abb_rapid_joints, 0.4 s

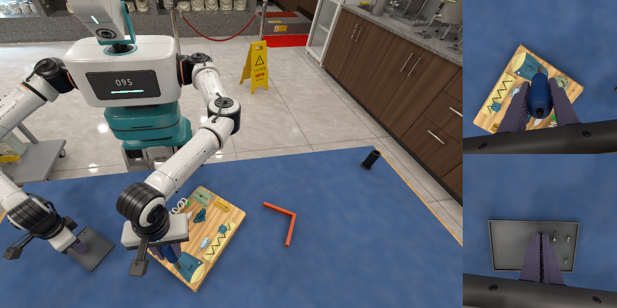R joints 69 40 -87 89 -105 80 93, 488 -215 15, 0 0 -100, -69 -73 1, 2. L joints 92 13 -90 53 -88 92 40, 600 118 182, 0 0 -100, 1 -100 0, 32. Torso joints 353. Base. Camera 801 238 768, -67 12 -73, 15 99 2
T_ROB_R: MoveAbsJ [69.5,40.3,-86.6,89.2,-105.5,80.2,93.1], vmax, fine, tool0;
T_ROB_R: g_MoveTo 1.7;
T_ROB_L: MoveAbsJ [92.4,13.2,-90.1,52.6,-88.4,91.8,40.3], vmax, fine, tool0;
T_ROB_L: g_MoveTo 32.0;
Set_torso [353.3];
Set_base [0.0,0.0,0.0];

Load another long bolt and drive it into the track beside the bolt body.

T_ROB_R: MoveAbsJ [70.1,41.5,-85.8,91.3,-104.8,80.3,92.5], vmax, fine, tool0;
T_ROB_R: g_MoveTo 0.0;
T_ROB_L: MoveAbsJ [92.1,13.1,-90.3,52.5,-88.6,91.5,40.3], vmax, fine, tool0;
T_ROB_L: g_MoveTo 22.6;
